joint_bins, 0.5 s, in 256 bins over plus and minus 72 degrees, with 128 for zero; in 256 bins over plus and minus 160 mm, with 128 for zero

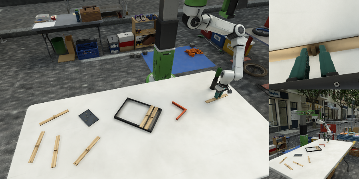R joints -84 76 136 93 -68 -47 148, 591 231 28, 0 0 -100, 16 -99 0, 24. Torso joints 561. Base. Camera 1386 -648 1032, -72 15 -68, 23 97 -3

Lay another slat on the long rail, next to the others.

128 127 128 126 128 129 129 0 128 128 128 128
